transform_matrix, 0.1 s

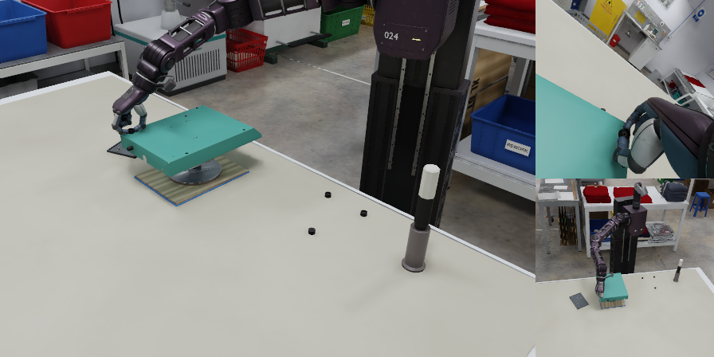R 546 -526 127, 0 0 -100, 87 -49 0, 5, tips 14 27 90, 15 52 91, 5 37 57, -8 34 51, -18 34 46. Base. Camera 1391 361 705, -74 -43 -51, -51 86 1
matrix: 0.493 0.870 -0.001 0.546 0.870 -0.493 0.005 -0.526 0.004 -0.003 -1.000 0.127; gripper: 0.005; thumb: 0.014 0.027 0.090; index: 0.015 0.052 0.091; middle: 0.005 0.037 0.057; ring: -0.008 0.034 0.051; little: -0.018 0.034 0.046
base: 0.000 0.000 0.000

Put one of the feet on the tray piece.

matrix: 0.493 0.870 -0.001 0.545 0.870 -0.493 0.005 -0.525 0.004 -0.003 -1.000 0.127; gripper: 0.000; thumb: 0.015 0.030 0.089; index: 0.015 0.049 0.090; ring: -0.008 0.035 0.051; little: -0.017 0.034 0.046
